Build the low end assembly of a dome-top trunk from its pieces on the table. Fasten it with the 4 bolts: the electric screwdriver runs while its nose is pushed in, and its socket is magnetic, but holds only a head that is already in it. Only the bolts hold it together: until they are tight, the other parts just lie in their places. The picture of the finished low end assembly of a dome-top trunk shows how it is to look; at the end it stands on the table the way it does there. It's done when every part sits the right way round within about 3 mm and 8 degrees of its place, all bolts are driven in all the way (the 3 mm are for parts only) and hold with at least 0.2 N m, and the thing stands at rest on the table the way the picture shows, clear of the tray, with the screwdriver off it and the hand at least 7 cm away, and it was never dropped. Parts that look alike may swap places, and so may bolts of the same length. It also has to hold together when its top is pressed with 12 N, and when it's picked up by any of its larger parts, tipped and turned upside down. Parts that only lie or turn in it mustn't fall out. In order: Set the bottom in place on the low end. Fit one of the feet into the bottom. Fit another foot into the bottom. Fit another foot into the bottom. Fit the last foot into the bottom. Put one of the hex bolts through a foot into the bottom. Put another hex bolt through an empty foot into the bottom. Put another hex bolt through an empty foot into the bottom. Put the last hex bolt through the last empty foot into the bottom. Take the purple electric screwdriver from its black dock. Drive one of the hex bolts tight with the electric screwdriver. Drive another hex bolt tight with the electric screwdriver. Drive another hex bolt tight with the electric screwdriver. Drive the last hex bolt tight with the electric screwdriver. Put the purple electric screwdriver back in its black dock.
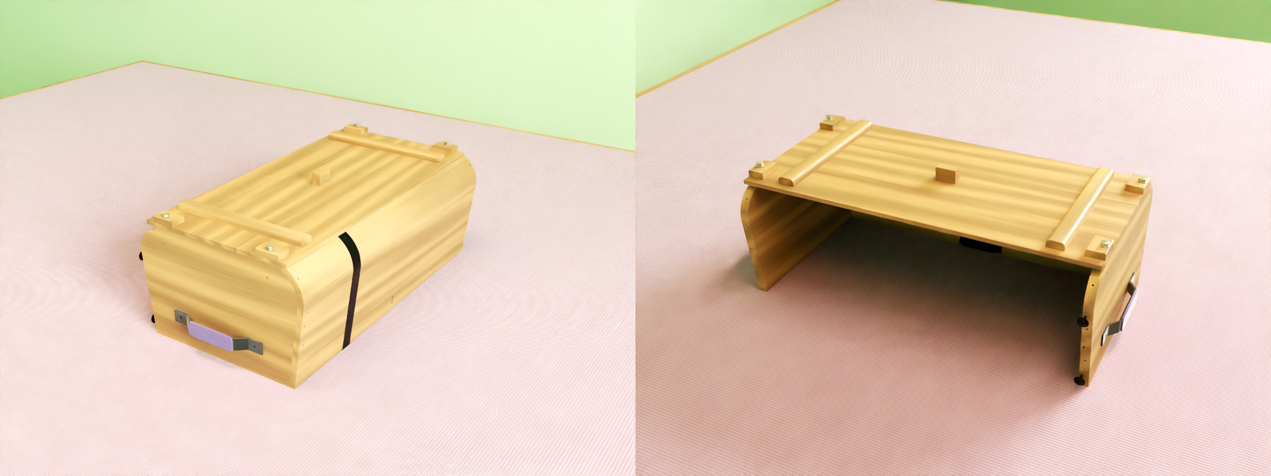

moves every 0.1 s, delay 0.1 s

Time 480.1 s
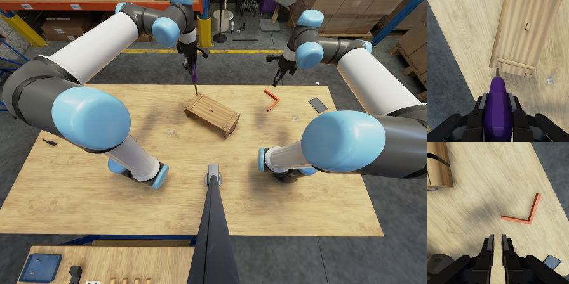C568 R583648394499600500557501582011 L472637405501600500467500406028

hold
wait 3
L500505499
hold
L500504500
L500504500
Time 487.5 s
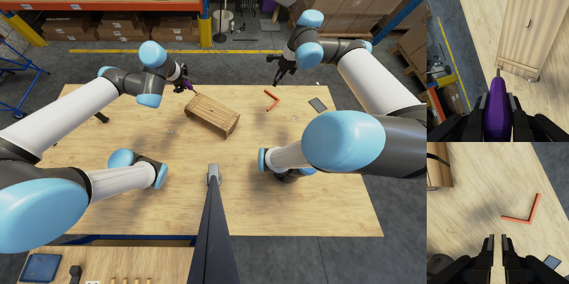C568 R583648394499600500557501582011 L465638384517587546471549418028

L524479493495500502500
L530480492493500502500
L535480491492500502500
L537481491492500502500
L538484489492500502500
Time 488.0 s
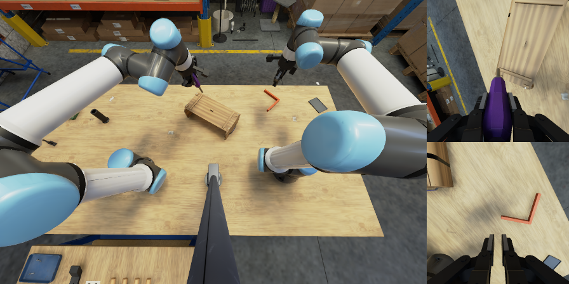C568 R583648394499600500557501582011 L478628380514592537470540413028

L540488488492501502500
L541492488492501502500
L542494488491500503500
L542497489491500503500
L543500489491500502500
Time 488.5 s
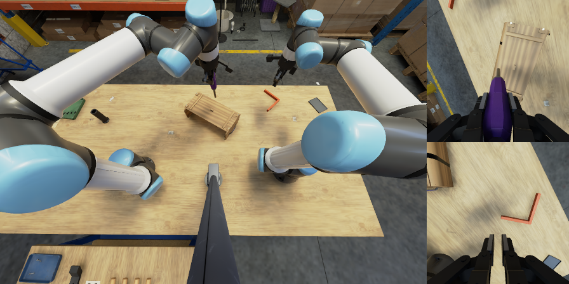C568 R583648394499600500557500582011 L500622374508597523468524408028

L543503489490500502500
L542504489490500502500
L539505489491500502500
L535505489492500502500
L525506491494500502500
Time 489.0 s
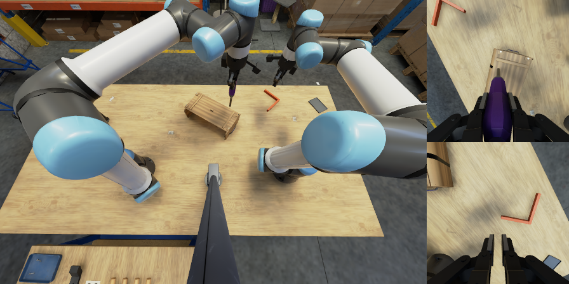C568 R583648394499600500557500582011 L523623368503600505467506406028

L517508494496500501500
L509510497
L502509499
L500505500
hold
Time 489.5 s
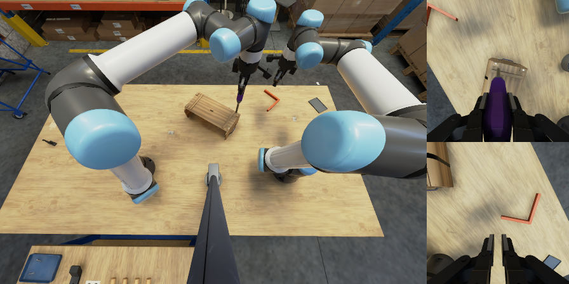C568 R583648394499600500557501582011 L531628365501600499467499406028

hold
hold
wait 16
L501501500
L502502500
L503503500
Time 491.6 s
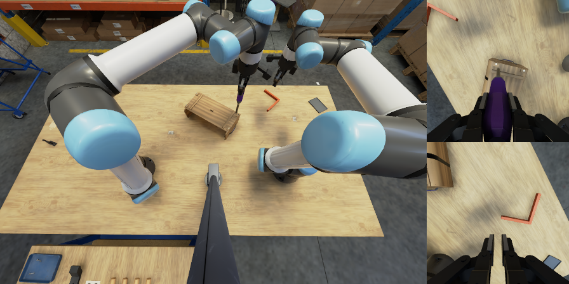C568 R583648394499600500557501582011 L531629365501600499467500406028

L503503500
L503503501
L503503501
L503503501
L504503500
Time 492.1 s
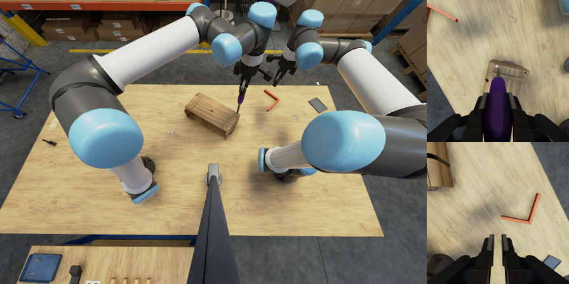C568 R583648394499600500557501582011 L533631365501600499467500406028

L504503500
L503503501
L503503501
L503502501
L502501500
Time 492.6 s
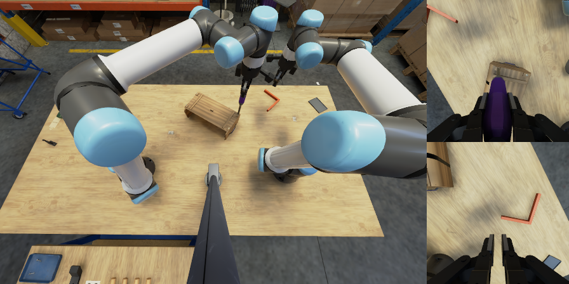C568 R583648394499600500557501582011 L535633365501600499467499406028

hold
hold
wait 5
L500502500
L500504500
L500505500
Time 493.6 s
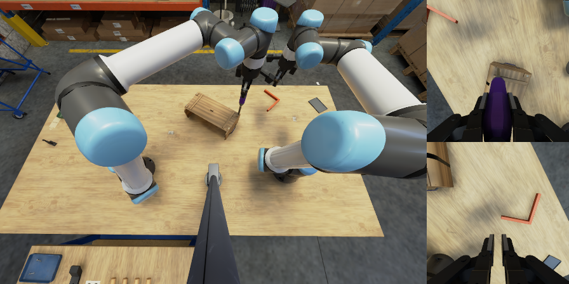C568 R583648394499600500557501582011 L535634365501600499467500406028

L500506500
hold
L500503500
L500503500
L500504499
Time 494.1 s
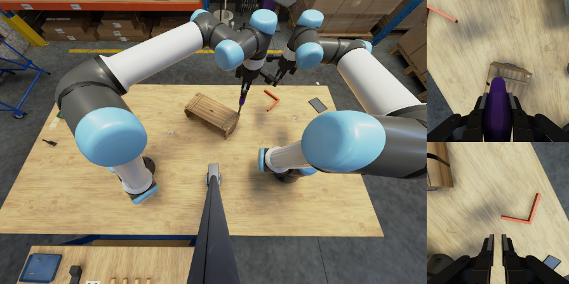C568 R583648394499600500557501582011 L535635365501600499467500406028

L500504500
hold
L500504500
hold
L500504500
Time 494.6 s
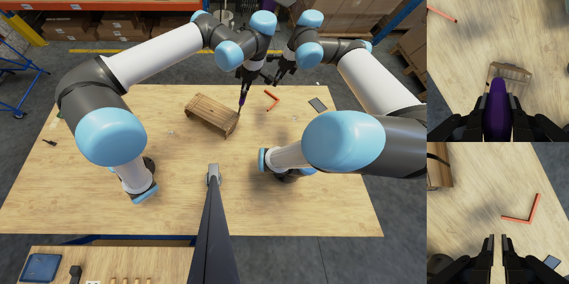C568 R583648394499600500557501582011 L535635365501600499467500406028

hold
L500504500
L500505500
hold
hold
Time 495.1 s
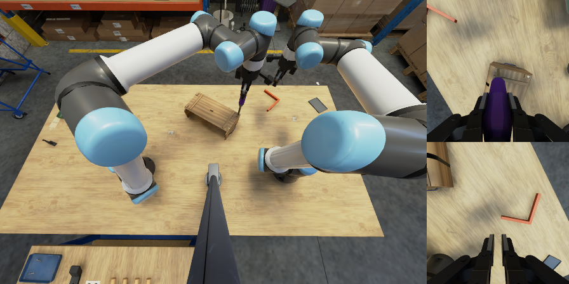C568 R583648394499600500557501582011 L535636365501600499467500406028

hold
hold
L500505500
hold
hold
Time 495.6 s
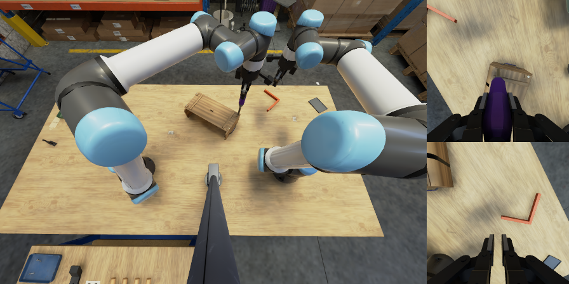C568 R583648394499600500557501582011 L535636365501600499467500406028

hold
hold
hold
L500505500
hold
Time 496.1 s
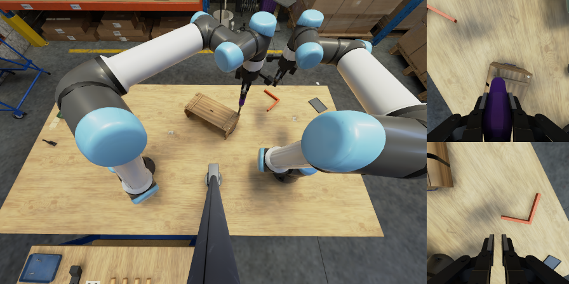C568 R583648394499600500557501582011 L535636365501600499467500406028

hold
hold
L500505500
hold
hold
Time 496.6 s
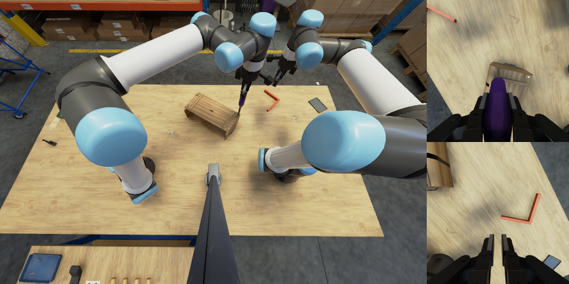C568 R583648394499600500557501582011 L535636365501600499467500406028

hold
L500505500
hold
hold
hold
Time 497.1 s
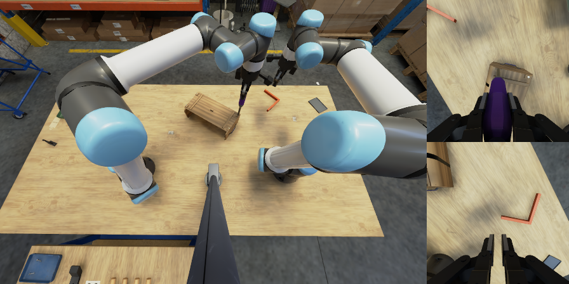C568 R583648394499600500557501582011 L535637365501600499467500406028

L500505500
hold
L500505500
hold
L500505500
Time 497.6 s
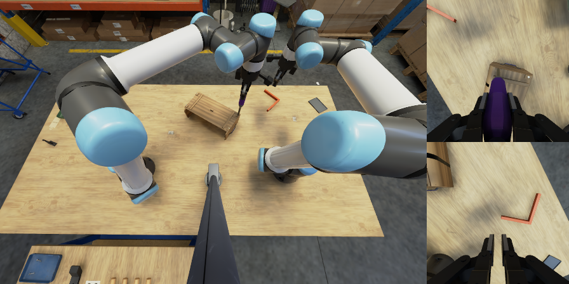C568 R583648394499600500557501582011 L535637365501600499467500406028

hold
hold
L500505500
hold
hold
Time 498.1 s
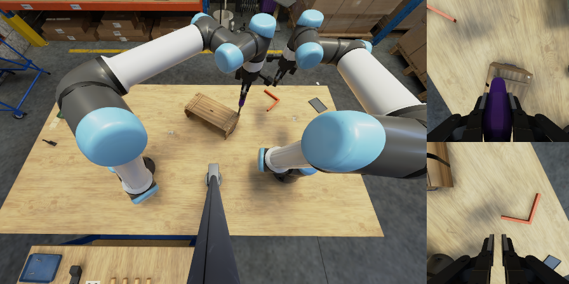C568 R583648394499600500557501582011 L535637365501600499467500406028

hold
hold
hold
hold
hold
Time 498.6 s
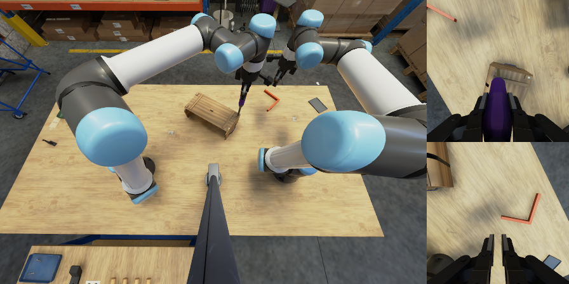C568 R583648394499600500557501582011 L535637365501600499468499405028

hold
hold
hold
hold
L500505500
hold
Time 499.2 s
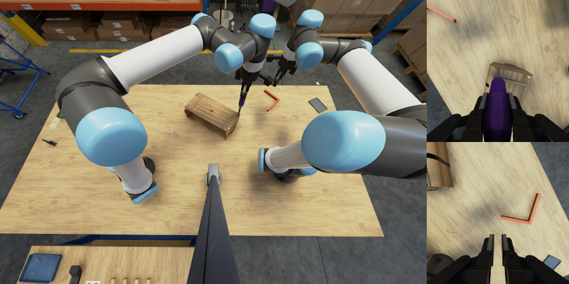C568 R583648394499600500557501582011 L535637365501600499467500406028

hold
hold
L500505500
hold
hold
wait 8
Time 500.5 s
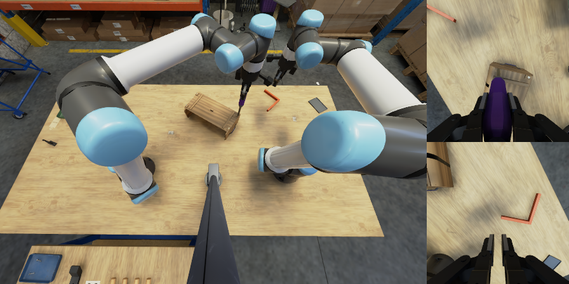C568 R583648394499600500557501582011 L535637365501600499467499406028

hold
hold
hold
hold
hold
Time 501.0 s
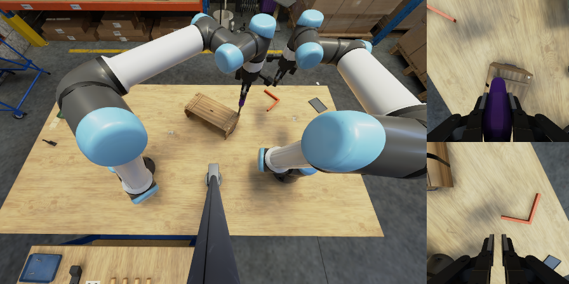C568 R583648394499600500557501582011 L535637365501600499467499406028

hold
hold
hold
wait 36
L498505496502500499500
L496505489506500497500
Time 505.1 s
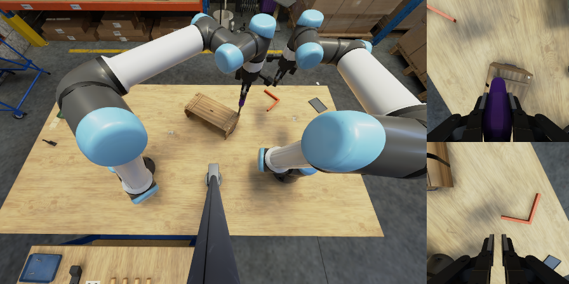C568 R583648394499600500557501582011 L535637365501600499467500406028

L495505484510500497500
L494504481512501496500
L493505480512500496500
L493505480512500496500
L494506480512500496500
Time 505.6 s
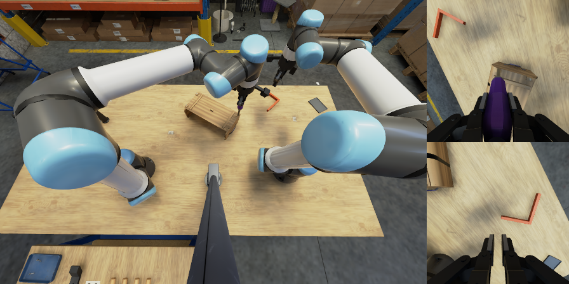C568 R583648394499600500557501582011 L532638356508598520468522408028

L494507481511500496500
L494508481511500496500
L494508481511501496500
L495502485509501497500
L496492491505500498500
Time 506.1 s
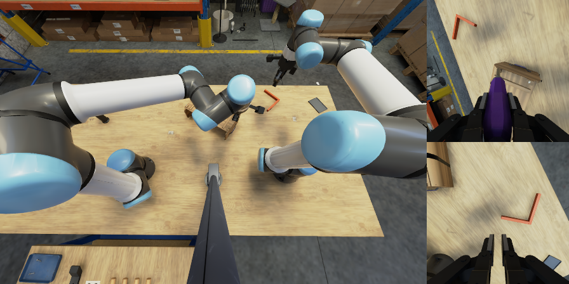C568 R583648394499600500557501582011 L529641346516589543470546416028

L495482496499500500500
L492478498493500502500
L487478498485500505500
L482478497480500507500
L482480497478500508500
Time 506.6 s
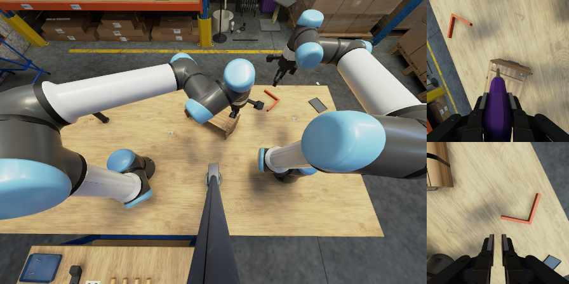C568 R583648394499600500557501582011 L524632344512594531468533411028

L484484498480500507500
L487490499484500506500
L490496499487500505500
L495503499492500503500
L498508500
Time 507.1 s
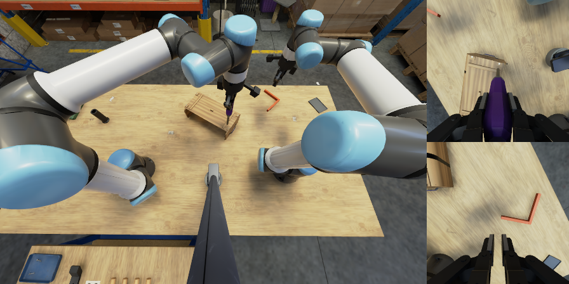C568 R583648394499600500557501582011 L517626343502600501467502406028

L500508500
hold
hold
hold
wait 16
L501501500
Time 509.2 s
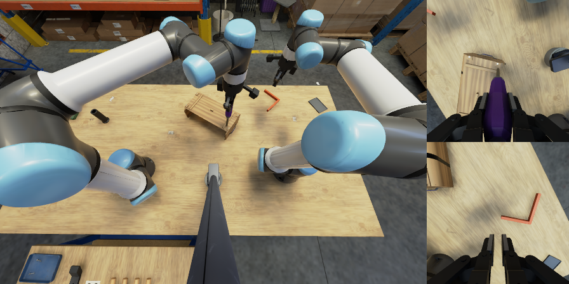C568 R583648394499600500557501582011 L517629343502600500466501406028

L502503500
L503503499
L503503499
L503503499
L503503499
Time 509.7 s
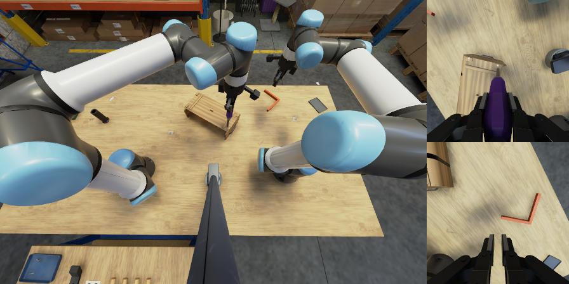C568 R583648394499600500557501582011 L518631343502600500466501406028

L503502499
L502503500
L502503500
L503503500
L503502500
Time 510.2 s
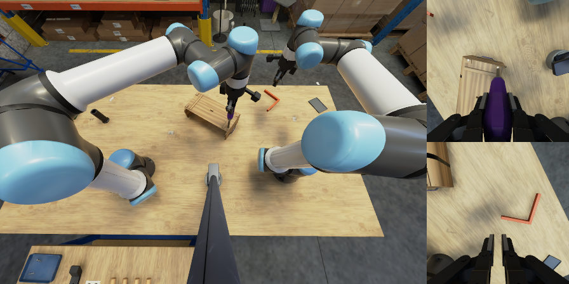C568 R583648394499600500557501582011 L519633342502600500466501406028

L503502500
hold
hold
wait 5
L500500500
L500502500
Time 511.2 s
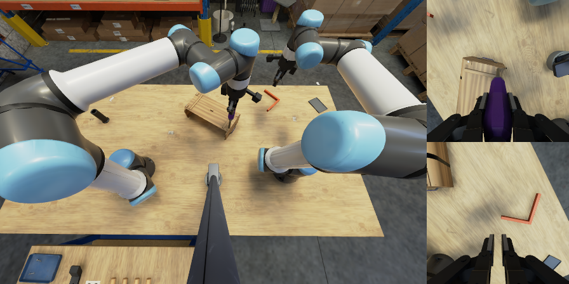C568 R583648394499600500557501582011 L520633342502600500466501406028

L500504500
L500505500
L500506500
L500504500
hold
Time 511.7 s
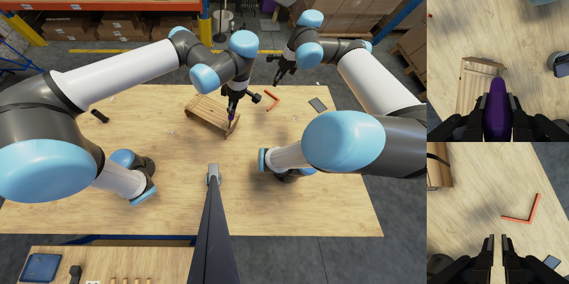C568 R583648394499600500557501582011 L520635342502600500466501406028

L500503500
L500504500
hold
L500504500
hold
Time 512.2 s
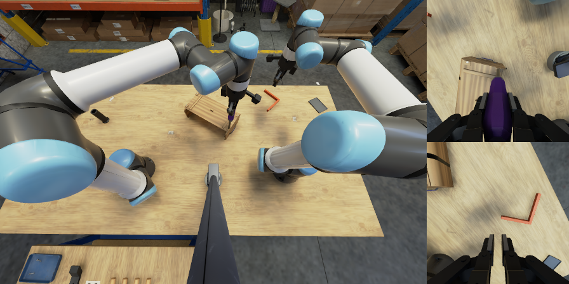C568 R583648394499600500557501582011 L520635342502600500466500406028

L500504500
L500504500
L500505500
hold
hold
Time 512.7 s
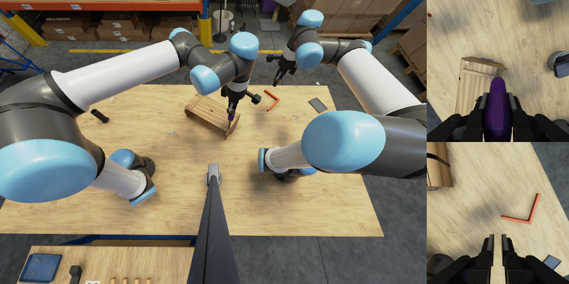C568 R583648394499600500557501582011 L520636342502600500466500406028

hold
hold
L500505500
hold
hold
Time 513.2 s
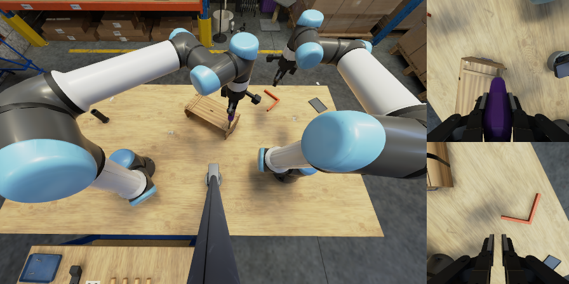C568 R583648394499600500557501582011 L520636342501600500466500406028

hold
hold
L500505500
hold
hold
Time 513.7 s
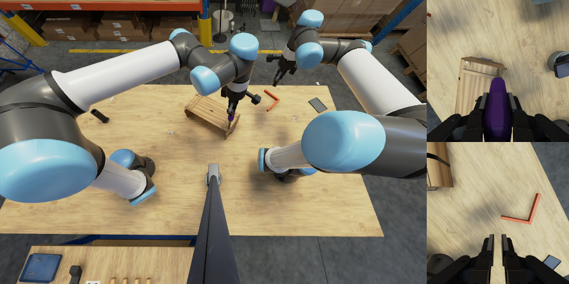C568 R583648394499600500557501582011 L520636342501600500466500406028

hold
hold
hold
L499505500
hold
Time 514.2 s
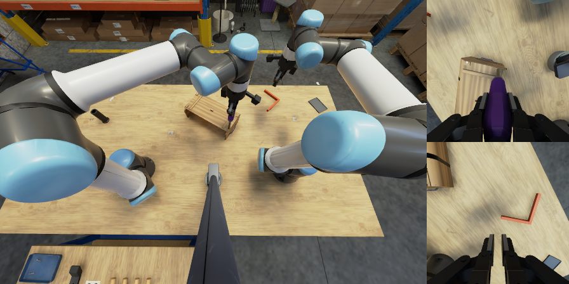C568 R583648394499600500557501582011 L520636342501600500466500406028

L500504501
hold
hold
L500505500
hold
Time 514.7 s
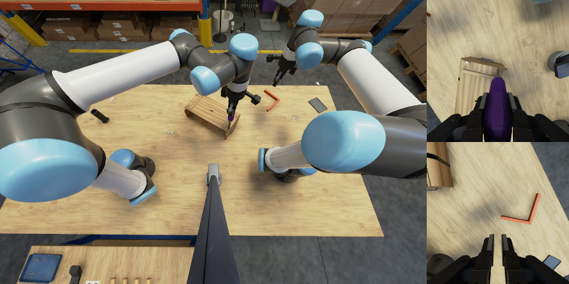C568 R583648394499600500557501582011 L520637342501600500466500406028

hold
hold
hold
hold
L499505500
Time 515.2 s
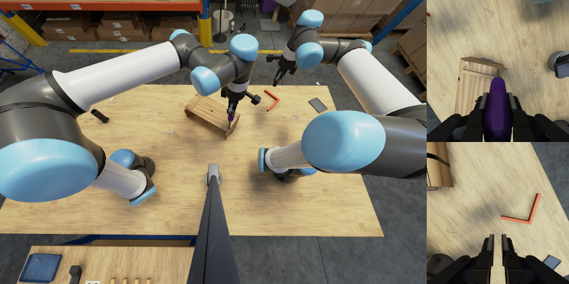C568 R583648394499600500557501582011 L520637342501600500466500406028

hold
hold
L500504500
hold
L500505500
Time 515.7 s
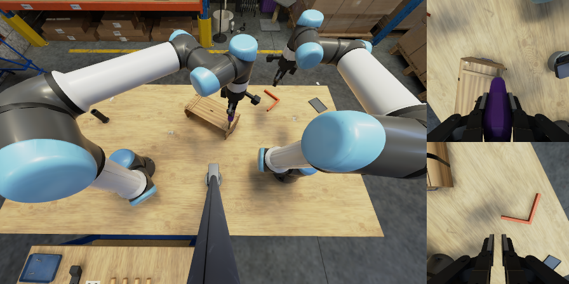C568 R583648394499600500557501582011 L520637342502600500466500406028

hold
hold
hold
hold
hold
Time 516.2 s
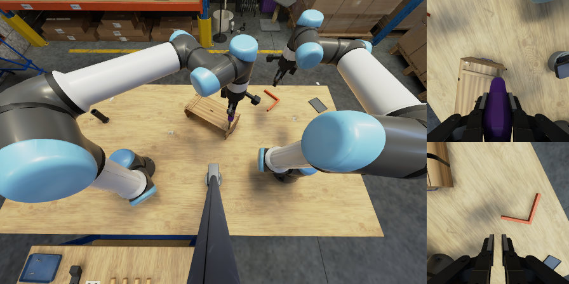C568 R583648394499600500557501582011 L520637342502600500466500406028

hold
hold
hold
hold
hold
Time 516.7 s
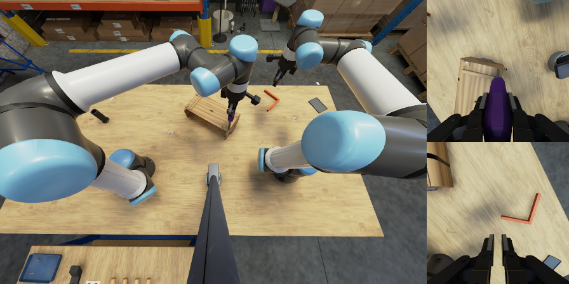C568 R583648394499600500557501582011 L520637342502600500466500406028

hold
hold
hold
L500505500
hold
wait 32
